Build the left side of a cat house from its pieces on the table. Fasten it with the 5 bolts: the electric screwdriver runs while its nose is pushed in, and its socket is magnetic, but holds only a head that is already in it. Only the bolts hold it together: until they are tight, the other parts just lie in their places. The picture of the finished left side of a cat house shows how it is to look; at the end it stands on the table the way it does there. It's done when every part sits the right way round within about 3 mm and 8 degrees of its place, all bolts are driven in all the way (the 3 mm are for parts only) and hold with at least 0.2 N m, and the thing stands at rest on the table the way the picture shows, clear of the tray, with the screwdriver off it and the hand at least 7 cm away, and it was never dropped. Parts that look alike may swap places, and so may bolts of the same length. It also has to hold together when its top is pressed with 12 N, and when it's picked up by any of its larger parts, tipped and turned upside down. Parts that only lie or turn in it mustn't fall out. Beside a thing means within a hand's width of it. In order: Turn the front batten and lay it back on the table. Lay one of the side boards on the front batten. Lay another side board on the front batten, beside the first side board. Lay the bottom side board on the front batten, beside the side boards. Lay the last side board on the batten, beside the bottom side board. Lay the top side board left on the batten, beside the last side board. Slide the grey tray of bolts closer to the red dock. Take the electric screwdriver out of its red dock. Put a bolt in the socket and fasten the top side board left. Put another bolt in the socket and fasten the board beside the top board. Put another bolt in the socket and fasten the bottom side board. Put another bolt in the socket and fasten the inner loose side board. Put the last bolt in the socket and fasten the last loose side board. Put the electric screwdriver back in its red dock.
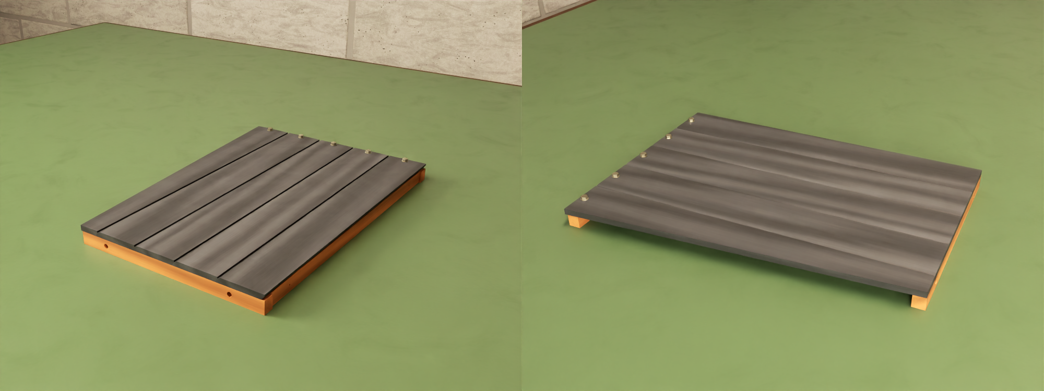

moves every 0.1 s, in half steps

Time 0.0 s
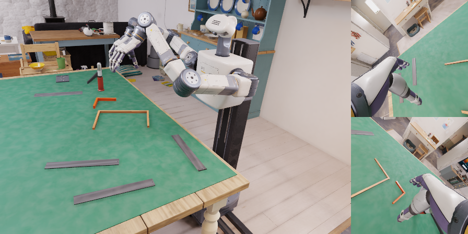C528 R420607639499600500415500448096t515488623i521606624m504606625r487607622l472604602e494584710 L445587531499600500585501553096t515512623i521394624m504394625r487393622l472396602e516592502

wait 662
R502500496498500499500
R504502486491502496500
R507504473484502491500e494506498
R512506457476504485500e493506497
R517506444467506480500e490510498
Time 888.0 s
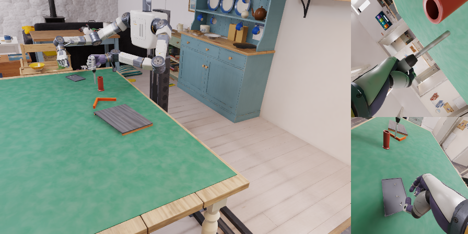C528 R291662747525597506523500403008t518530606i518563607m507543574r490540566l479539559e325618825 L361631660476511404596490475000t535436603i520462568m506463567r491467562l478468559e475627683

R496514498
R493528495499498497500
R489544491
R488558488
R488564488
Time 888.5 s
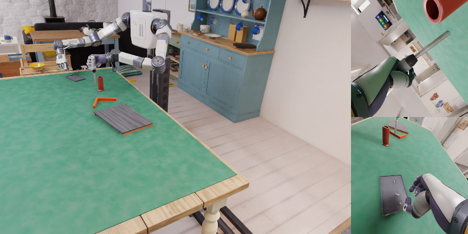C528 R289671745526596506524499403008t518530606i518563607m507543574r490540566l479539559e326618819 L361631660476511404596490475000t535436603i520462568m505463567r491467562l478468559e475627683

R489556489
R492540492500500504500
R495526496 Lr499491493
R498510499501502503500
hold
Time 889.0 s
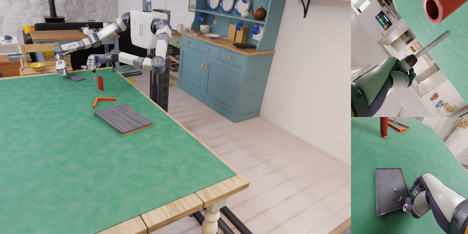C528 R287680743525597506524500403008t518530606i518563607m506543574r490540566l479539559e327619812 L361631660476511404596490475000t535436603i520462568m505463567r491467562l478468559e475627683

hold
Ll499491488
hold
hold
Lm500492489
hold
hold
hold
Lr499491494
Ll500490488
Li502492488
hold
hold
Li501492488
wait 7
Lr498492493
Lm500492490
hold
hold
hold
hold
hold
Li500492488r499491493
hold
hold
hold
Li501492488
hold
hold
Lr499491494
hold
hold
hold
hold
hold
Ll499491488
hold
Lr500491493
hold
hold
hold
Li502492488
Lr499491493
hold
Li501492488l500490488
Lr498491493
hold
hold
hold
hold
R504500502
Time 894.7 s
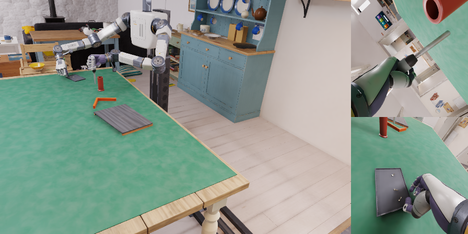C528 R287680743525597506523500403008t518530606i518563607m506543574r490540566l479539559e327619813 L361631660476511404596490475000t535436603i520462568m506463567r491467562l478468559e475627683

R512502503
R524502506
R538502508
R540502508498502499500
R538506508
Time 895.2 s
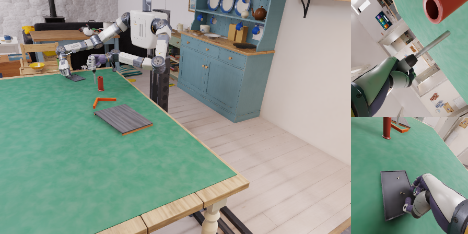C528 R293681744525597506523500403008t518530606i518563607m506543574r490540566l479539559e329624821 L361631660476511404596490475000t535436603i520462568m506463567r491467562l478468559e475627683

R526512505
R516516503
R506516501 Li500492488m500492489
R503514499
R502512501
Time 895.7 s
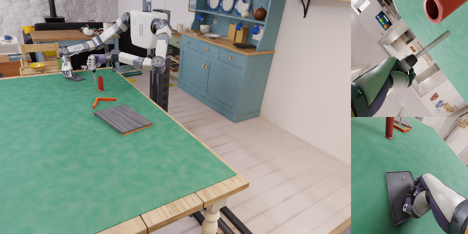C528 R297684745525597505522499403008t518530606i518563607m507543574r490540566l479539559e331626823 L361631660476511404596490475000t535436603i520462568m506463567r490467562l478468559e475627683

hold
R502510501 Lr499491493
Rt499503501i500498501
Rt499502500i500498500m500500499 Li501492488
Rt500505499i501496499m500500497r500500497l500500498
Rt500505498i501495498l501500497
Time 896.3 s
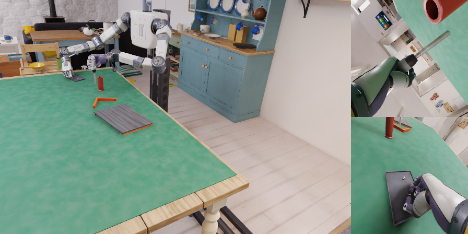C528 R297684745525597505522499403003t518534605i518561606m507543572r490540564l479539558e331626823 L361631660476511404596490475000t535436603i520462568m506463567r491467562l478468559e475627683

Rt500504499m500500497r500500497
Rt500503500m500500497r500500497l501501497
Ri500498500m500500497r500500497
Rt500502500m500500497r500500497l500500498
Ri500498500m500500497r500500497l500500498
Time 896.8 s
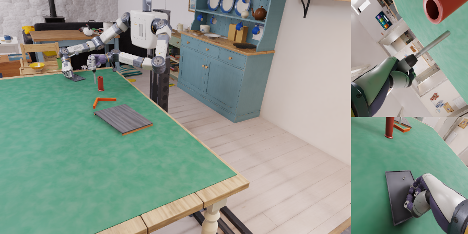C528 R297684745525597505522499403000t518539603i519556605m507543568r490540560l479540554e331626823 L361631660476511404596490475000t535436603i520462568m506463567r491467562l478468559e475627683

Rt500502500m500500497l500500498
Ri500498501m500500497r500501497l500501498
Rt500502501
Rm500501498l500501499
Rt500502500i500498500r499501499l500501499 Ll499491488
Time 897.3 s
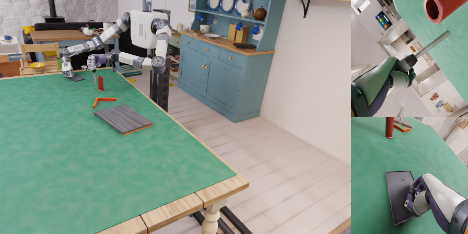C528 R297684745525597505522499403000t518540604i519554605m507544564r490541557l479541552e331626823 L361631660476511404596490475000t535436603i520462568m506463567r491467562l478468559e475627683

Li502492488
Rt500502500m500501499r500502499l500501499 Lm499492490
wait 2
Lr499491494
Rt500503499i501497499 Li501492488
Rt500508497i501493497m500499501r499500501l500499501
Rt501513493i502488494 Ll500490488
